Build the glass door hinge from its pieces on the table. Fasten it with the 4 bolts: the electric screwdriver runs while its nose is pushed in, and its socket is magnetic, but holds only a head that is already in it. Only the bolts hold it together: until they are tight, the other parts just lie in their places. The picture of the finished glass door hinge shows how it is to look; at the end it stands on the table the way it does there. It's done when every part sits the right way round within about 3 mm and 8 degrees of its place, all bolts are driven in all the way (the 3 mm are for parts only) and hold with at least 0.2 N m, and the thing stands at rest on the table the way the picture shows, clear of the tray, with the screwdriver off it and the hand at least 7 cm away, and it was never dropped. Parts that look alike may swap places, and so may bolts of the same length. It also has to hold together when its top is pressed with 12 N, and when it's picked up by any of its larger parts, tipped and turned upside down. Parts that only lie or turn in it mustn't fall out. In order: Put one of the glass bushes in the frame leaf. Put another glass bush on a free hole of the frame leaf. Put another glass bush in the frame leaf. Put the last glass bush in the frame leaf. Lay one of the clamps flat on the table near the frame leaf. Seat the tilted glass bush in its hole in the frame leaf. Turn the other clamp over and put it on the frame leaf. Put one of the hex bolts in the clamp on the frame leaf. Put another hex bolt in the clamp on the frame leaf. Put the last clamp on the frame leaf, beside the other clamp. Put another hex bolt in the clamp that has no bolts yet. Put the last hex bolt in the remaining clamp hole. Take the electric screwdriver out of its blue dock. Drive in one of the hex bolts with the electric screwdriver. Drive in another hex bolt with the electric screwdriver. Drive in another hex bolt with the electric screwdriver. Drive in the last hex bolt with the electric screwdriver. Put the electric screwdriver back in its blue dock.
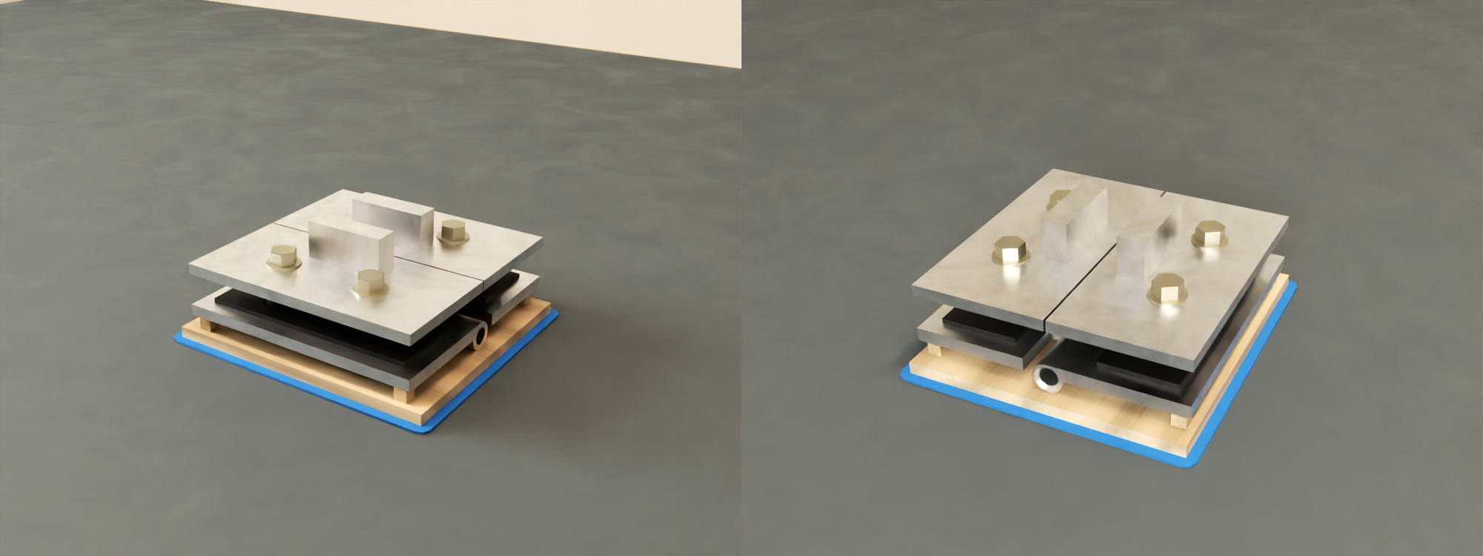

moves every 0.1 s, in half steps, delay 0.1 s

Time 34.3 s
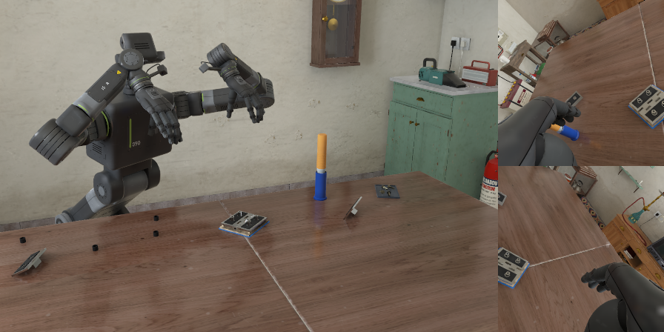C519 R439590575501600501578500437096t515488623i521606624m504606625r487607622l472604602e374584545 L494592639499600500422500562096t515512623i521394624m504394625r487393622l472396602e512585711

R499498501 L499498501
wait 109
B499504495
B499511483
B498521469
B497531455
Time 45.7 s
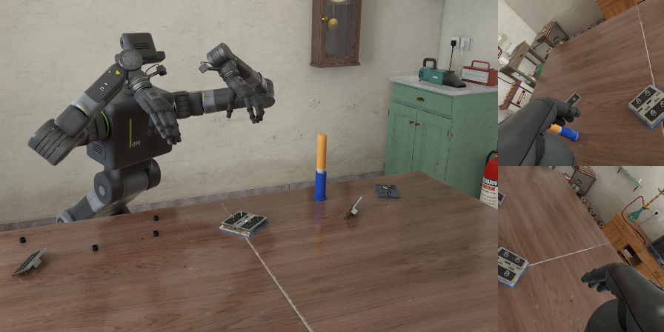C519 R437590576501600501576500435096t515488623i521606624m504606625r487607622l472604602e370584549 L494592638500600500424500565096t515512623i521394624m504394625r487393622l472396602e516585708

B496540444
B496545435
B496550428
B496553424
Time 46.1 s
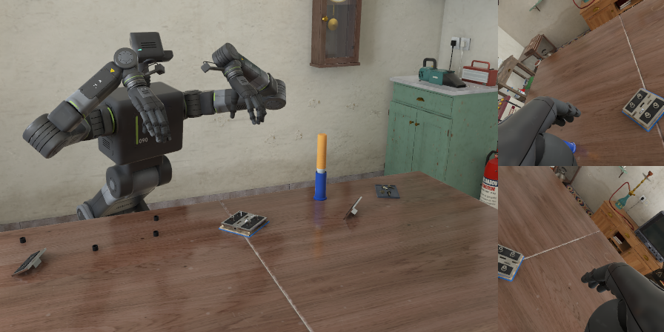C519 R430590583501600501564500423096t515488623i521606624m504606625r487607622l472604602e358584568 L496592635499600500436500576096t515512623i521394624m504394625r487393622l472396602e530585699

B496554422
B497552424
B497548430
B497543438
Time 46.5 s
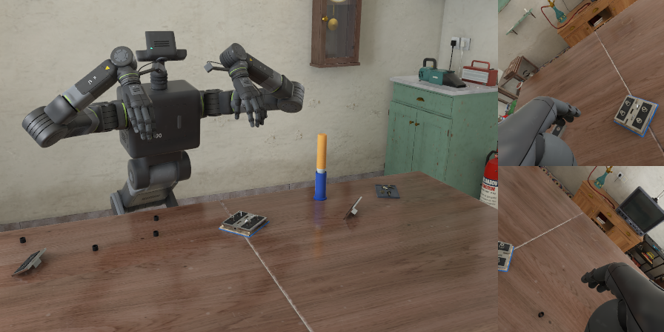C519 R421590593502600500545500411096t515488623i521606624m504606625r487607622l472604602e348584594 L497592629499600500454500589096t515512623i521394624m504394625r487393622l472396602e545585684

B496536447
B497528458
B498519473
B499509487
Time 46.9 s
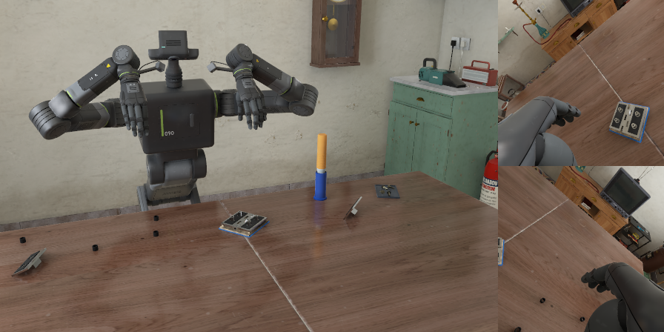C519 R417590600501600500533500406096t515488623i521606624m504606625r487607622l472604602e345584608 L498592625499600500466500594096t515512623i521394624m504394625r487393622l472396602e550585675

hold
hold
hold
hold
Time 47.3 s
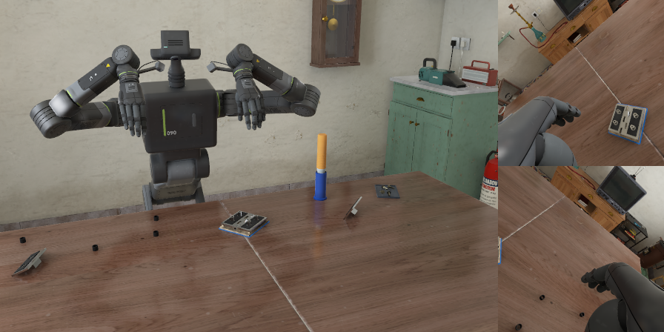C519 R416590600502600500530500405096t515488623i521606624m504606625r487607622l472604602e345584611 L497592624500600500469500595096t515512623i521394624m504394625r487393622l472396602e551585674

hold
hold
hold
hold
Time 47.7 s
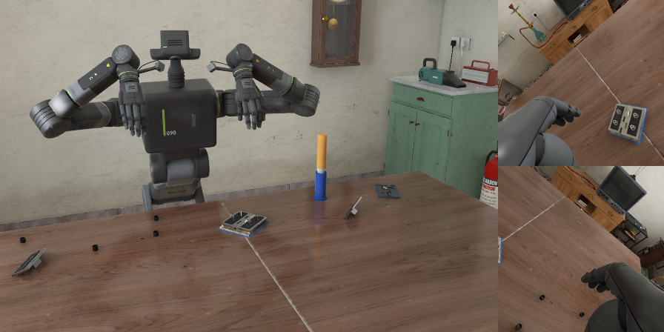C519 R416590601502600500531500405096t515488623i521606624m504606625r487607622l472604602e345584611 L497592624499600500469500595096t515512623i521394624m504394625r487393622l472396602e551585674

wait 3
E507499
E529495
E558489
E580485
E580485
